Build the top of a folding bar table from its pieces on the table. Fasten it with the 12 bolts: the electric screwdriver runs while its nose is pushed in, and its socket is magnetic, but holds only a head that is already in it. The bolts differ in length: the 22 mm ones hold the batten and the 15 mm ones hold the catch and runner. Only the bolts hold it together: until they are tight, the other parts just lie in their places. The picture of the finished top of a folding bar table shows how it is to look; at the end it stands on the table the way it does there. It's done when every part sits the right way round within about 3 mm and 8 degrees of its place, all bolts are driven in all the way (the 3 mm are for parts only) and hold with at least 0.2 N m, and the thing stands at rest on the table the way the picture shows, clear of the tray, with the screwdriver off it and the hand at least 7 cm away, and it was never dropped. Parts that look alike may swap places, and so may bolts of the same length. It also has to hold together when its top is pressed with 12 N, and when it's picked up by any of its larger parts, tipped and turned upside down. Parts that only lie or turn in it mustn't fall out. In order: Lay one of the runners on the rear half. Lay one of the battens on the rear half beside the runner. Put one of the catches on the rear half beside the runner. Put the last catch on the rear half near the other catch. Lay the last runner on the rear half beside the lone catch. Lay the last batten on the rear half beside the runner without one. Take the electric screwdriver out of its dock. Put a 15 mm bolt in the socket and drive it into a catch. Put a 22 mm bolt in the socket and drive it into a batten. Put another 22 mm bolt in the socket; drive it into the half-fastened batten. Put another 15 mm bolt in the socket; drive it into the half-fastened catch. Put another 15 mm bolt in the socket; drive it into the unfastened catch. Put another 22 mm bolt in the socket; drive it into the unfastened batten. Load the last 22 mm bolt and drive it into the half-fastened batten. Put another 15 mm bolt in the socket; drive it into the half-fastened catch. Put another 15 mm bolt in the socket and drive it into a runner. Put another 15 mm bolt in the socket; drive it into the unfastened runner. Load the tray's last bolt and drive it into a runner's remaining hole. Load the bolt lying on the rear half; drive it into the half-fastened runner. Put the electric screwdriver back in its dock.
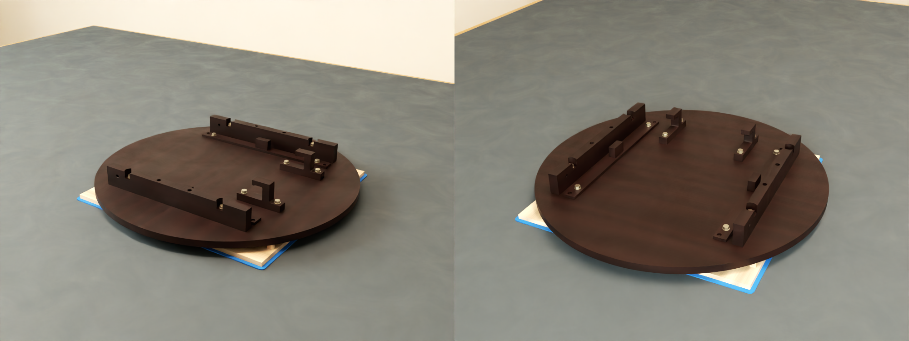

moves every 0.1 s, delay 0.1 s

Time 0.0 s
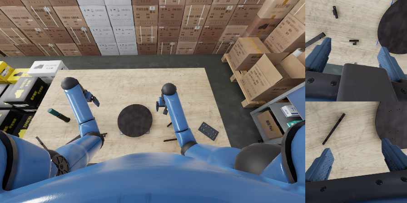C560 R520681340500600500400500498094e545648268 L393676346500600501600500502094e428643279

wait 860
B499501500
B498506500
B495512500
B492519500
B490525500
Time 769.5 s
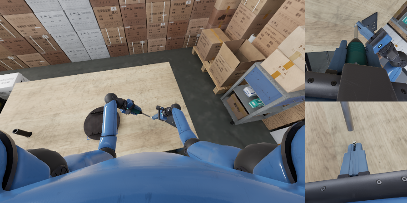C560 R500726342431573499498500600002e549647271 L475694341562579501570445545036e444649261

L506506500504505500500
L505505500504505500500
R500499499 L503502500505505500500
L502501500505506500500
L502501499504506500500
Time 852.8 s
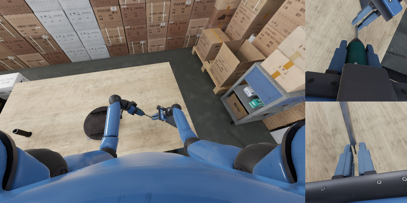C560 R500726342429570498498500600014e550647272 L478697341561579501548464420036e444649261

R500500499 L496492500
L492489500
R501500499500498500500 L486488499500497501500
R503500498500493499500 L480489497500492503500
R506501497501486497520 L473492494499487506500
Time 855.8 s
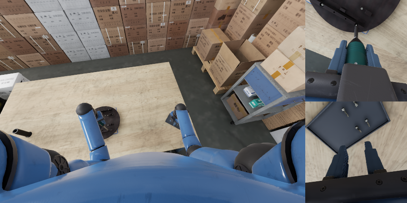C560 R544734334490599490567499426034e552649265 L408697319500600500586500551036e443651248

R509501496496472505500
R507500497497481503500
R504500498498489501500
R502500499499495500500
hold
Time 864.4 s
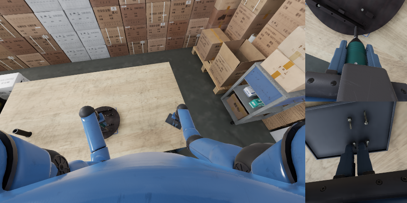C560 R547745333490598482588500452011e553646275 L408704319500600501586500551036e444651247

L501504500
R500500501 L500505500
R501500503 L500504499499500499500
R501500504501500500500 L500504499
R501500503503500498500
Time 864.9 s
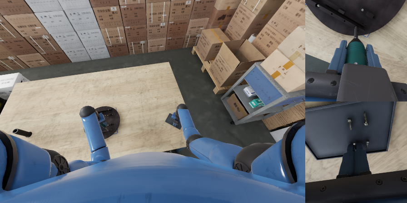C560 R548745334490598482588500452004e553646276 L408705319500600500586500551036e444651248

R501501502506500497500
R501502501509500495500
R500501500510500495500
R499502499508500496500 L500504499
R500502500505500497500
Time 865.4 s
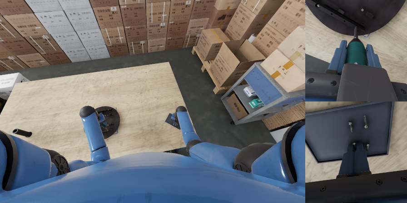C560 R548745335496600494588500452004e552648268 L408705319500600500586500551036e444651248

hold
hold
R500501500500499500495
hold
hold
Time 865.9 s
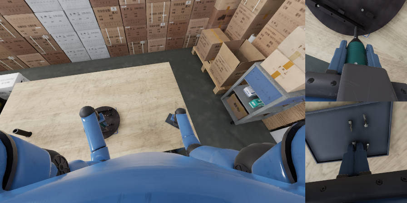C560 R548745335499600499588500453004e552649265 L408705319500600500586500551036e444651248

L501504499
hold
hold
hold
hold
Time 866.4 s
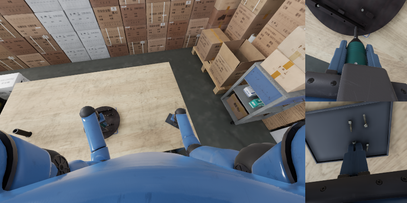C560 R548745335499600499588500453002e552649265 L408705319500600500586500551036e444651248

hold
hold
hold
hold
hold
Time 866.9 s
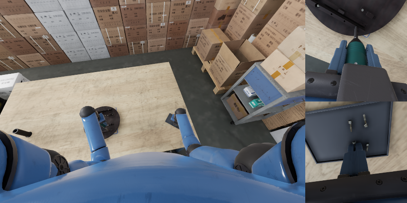C560 R548745335499600499588500453002e552649265 L408706319500600500586500551036e444651248

hold
hold
hold
hold
hold
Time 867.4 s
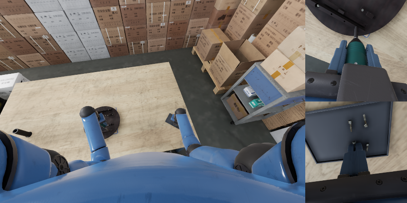C560 R548745335499600499588500453002e552649265 L408706319500600500586500551036e444651248

hold
hold
hold
hold
hold
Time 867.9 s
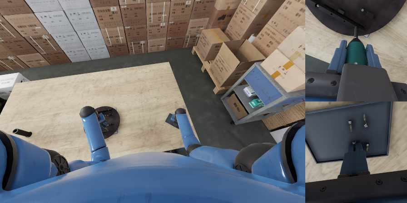C560 R548745335499600499588500453002e552649265 L408706319500600500586500551036e444651248

R499498500
R500493500
R500486500500501500500
R499481500500503500500 L500503499
R497481501501509499500
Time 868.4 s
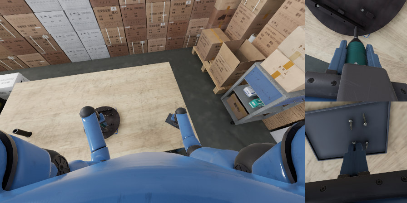C560 R548742335499600499588500452002e552649263 L408706319500600500586500551036e444651248

R495484501502516498500
R492489502503525496500 L501503499
R490494503504532495500
R489497503504536495500
R488497503504537495500
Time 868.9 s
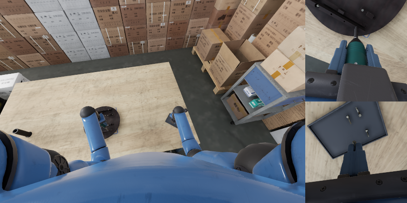C560 R544735336506600504559499419002e551650259 L408706319500600500586500551036e444651248

R488497502503538494500 L500503499
R488498501501538493500
R488498501500538493500
R488497501500538493500
R488497500499538493500 L501503499
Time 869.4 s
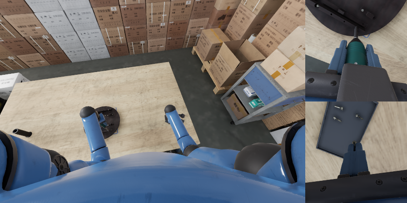C560 R538733336520598497491499400002e546648267 L408706319500600500585500552036e444651248

R487497500497539494500
R486497500496539494500
R486497499496538494500
R486496498495536495500
R486496499495535496500
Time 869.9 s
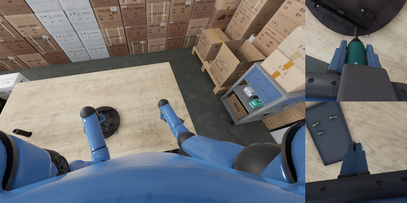C560 R530732336522594475427499432002e540642283 L408706319500600500586500551036e444651248

R485497499494536497500 L501503499
R483497499493538498500
R482496500493539499500
R482496501493538499500 L500504499
R482497502493538500500
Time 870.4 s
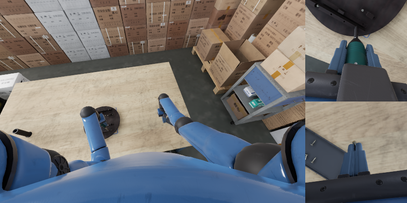C560 R521730335501589454400499496002e539633299 L408706319500600500586500551036e444651248

R481496502494538501500
R481496503494538503500
R481497503494538504500
R481497504494538504500
R481497505495538505500
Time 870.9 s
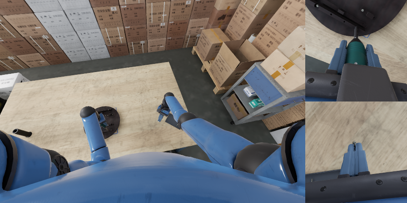C560 R512728337468583455418499557002e543634299 L408707319500600500586500551036e444651248

R481497507496538506500
R482497507497538507500
R484497506498535506500
R487497505499530505500
R490498505499522504500
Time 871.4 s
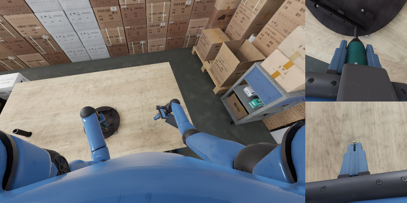C560 R502726341435574487480500598002e549646276 L408707319500600500586500551036e444651248

R494499503500513503500
R497499502500506502500
hold
hold
hold
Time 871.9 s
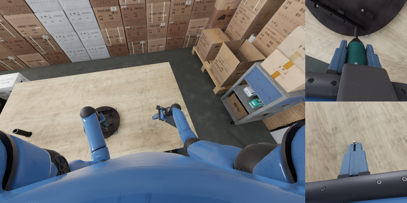C560 R500726342430572498498501600002e549647272 L408707319500600500586500551036e444651248

hold
hold
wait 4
L500501499
L501497499
L502492500
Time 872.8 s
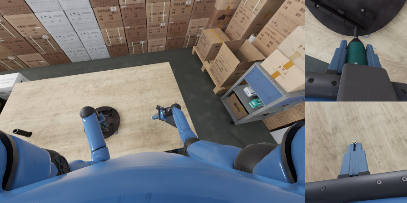C560 R500726342430572498498500600002e549647272 L408706319500600500586500551036e444651248

L508487502500500498500
L517482505500500494500
R501500499501501500500 L530483509500500490500
L541486514500500488500
R500500500500500500500 L548490517500500486500
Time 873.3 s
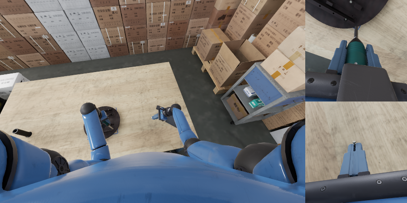C560 R500726342430572499498500600002e550647271 L421699323512599500585490551036e443650250

L549492518501500485500
L550492519501500484500
L551492519500500483500
L553492519500500483500
L554491520501499483500
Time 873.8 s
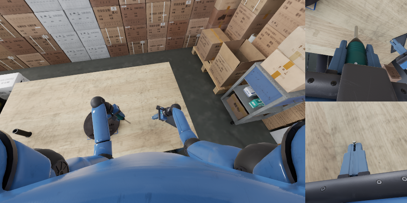C560 R500726342431572499498500600002e550647271 L449695333540592500579466551036e443650256

L552491519501500484500
L546491517501500486500
L537493514501500488500
L525495510500499491500
L515496505500499495500
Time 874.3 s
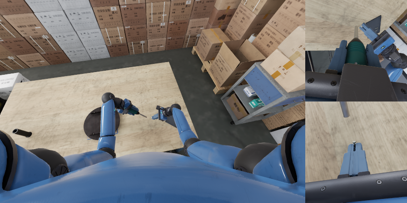C560 R500726342431572499498500600002e549647271 L471692341561580500568448551036e443649262

hold
hold
hold
L500499500
hold
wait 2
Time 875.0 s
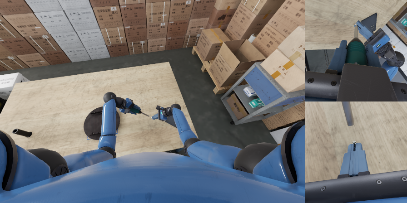C560 R500726342431572499498500600002e549647271 L473691342562579501567447551036e443649262

hold
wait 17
L501500499501501499500
L503503499502503499500
L506506498503505500500
L507507499504506500500
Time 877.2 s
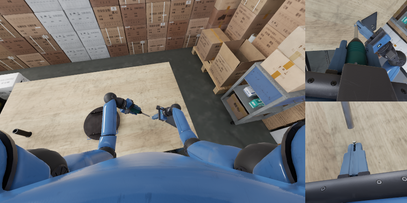C560 R500726342431572499498500600002e550647271 L474693341562578500569445547036e444649262

L507507499505505500500
L506506500505505500500
L505505500504505500500
L503503500504505500500
R500499500 L502502500504505500500
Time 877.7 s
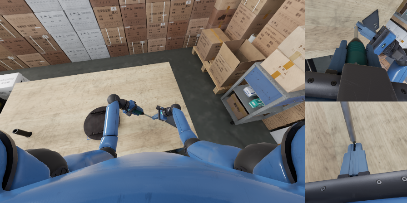C560 R500726342431572499498500600002e549647272 L477696341562578501573442536036e444649261

L502501500504505500500
L502501500506507500500
L501500499510512500500
L501500499512516500500
L501500499513517500500
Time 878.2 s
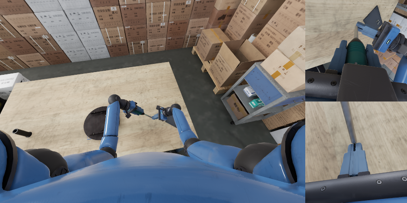C560 R500726342431572499498500600002e549647271 L477697341562579501578439515036e444649261

L501500499514518500500
L501500499514518500500
L501499500514518500500
L501499500514518500500
L501499499514518500500
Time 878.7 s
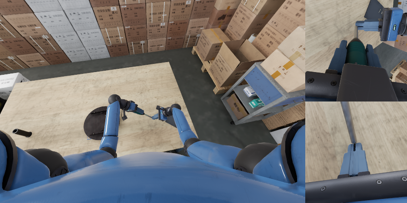C560 R500726342431572499498500600002e549647271 L478697342561579501576441473036e444649261

L501500499514517500500
L501500499513517500500
L501499499513518500500
L501499499514518500500
L501499499514518500500
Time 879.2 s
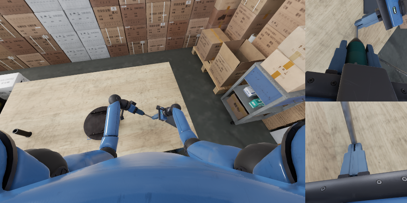C560 R500726342431572499498500600001e549647271 L478697341561579501558456432036e444649261

L501499499512515500500
L501499499506509500500
L501500499
hold
R500499500
hold
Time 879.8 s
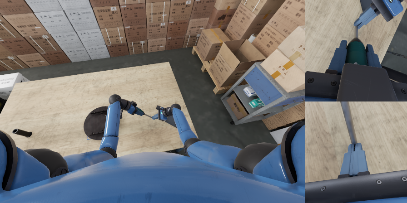C560 R500726342431572499498500600001e549647271 L478697341561579501548464420036e444649261

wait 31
R500500500500500500514
R500500500500500500513 L500498499
hold
hold
L499497500
L497495501
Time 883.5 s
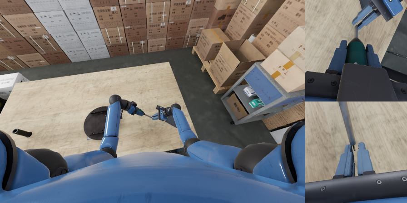C560 R500726342431572499498500600014e549647272 L478697341561579500548464420036e444649261

L494493500501499500500
L490491500500498501500
R501500499500498499500 L483490499499493503500
R503500498500493499500 L475491499499487506500
R507501497501485497520 L467495498498480509500
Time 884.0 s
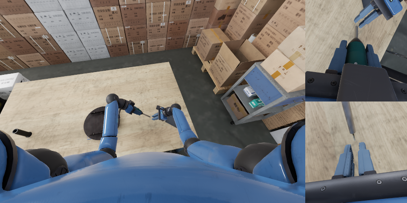C560 R500726342431572498497500600014e549647272 L473694341559580503552465423036e444649260

R511502496501477496500 L459499497497474511500
R515502496502470495500 L456501496496471512500
R519503496503463493500 L457502496494471512500
R521504496504459492500 L458502495492471512500
R522504496505458493500 L456502494491469511500
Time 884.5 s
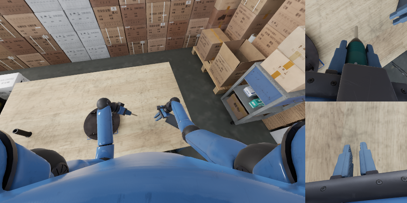C560 R508728340449579467445499583032e546638294 L450694339533592521590476464036e444651249

R522504497506458494500 L455502493490469510500
R522503498506459495500 L457502492489470509500
R522502499507460496500 L458501492489471507500
R522503500508459498500 L458502492488470506500
R522504500508458499500 L462503493488473505500
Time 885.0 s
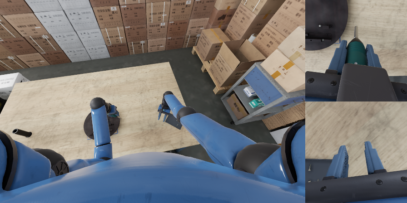C560 R520730339489587453402499521034e540630303 L426695335507599512597490523036e443650253

R522503502508458500500 L470505494490478503500
R521503502508459501500 L480506496493485502500
R519503502508460502500 L490507498497492501500
R518503503507460504500 L496507500499497501500
R518503503506459505500 L499505500
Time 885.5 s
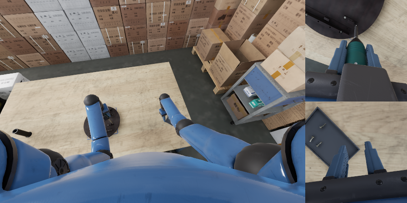C560 R530731340517593468412499452034e540639290 L414699333501600500586499551036e440649258

R518503504506459506500
R517504504505458506500
R516504503503459507500
R515503502502460507500 L500499500
R515502502501460507500
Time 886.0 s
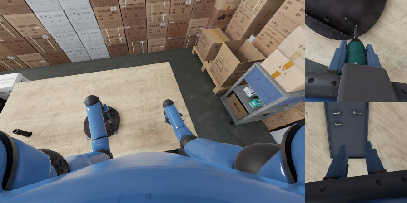C560 R540733342520598493472499404034e546646274 L414700334500600500586500551036e440649259

R515502501500459508500
R515503501498458508500
R515503500497458507500
R514502500497461506500
R512502500497466505500
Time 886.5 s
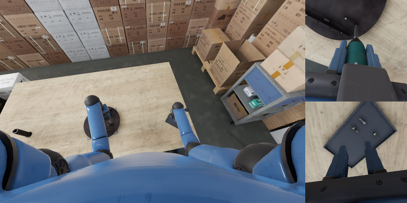C560 R549735343505600502554499416034e551649267 L414700334500600500586500551036e440649259

R509501500497474504500
R506500499497482503500
R504500499499490501500
R502500499500496500500
hold
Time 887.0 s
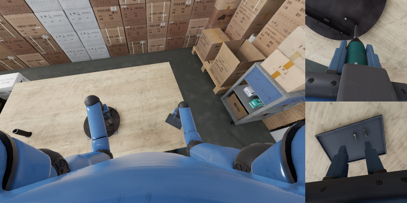C560 R552735343499600499581500441034e553648268 L414700334500600500586500551036e440649259

hold
hold
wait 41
R500500500500500500475 L501499500
R500502500 L501501499
R500504500 L500503498
